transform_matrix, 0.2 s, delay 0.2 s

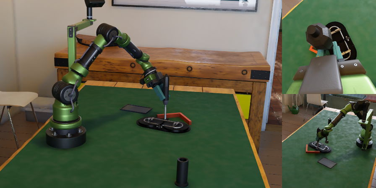R 395 314 889, 55 -34 -76, -53 -85 -1, 28. Camera 495 -1532 1449, -11 95 -29, 99 12 3
matrix: 0.644 -0.531 0.551 0.395 -0.407 -0.848 -0.340 0.314 0.648 -0.005 -0.762 0.889; gripper: 0.028

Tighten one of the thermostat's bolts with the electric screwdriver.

matrix: 0.647 -0.532 0.546 0.393 -0.406 -0.847 -0.344 0.313 0.645 0.001 -0.764 0.887; gripper: 0.000
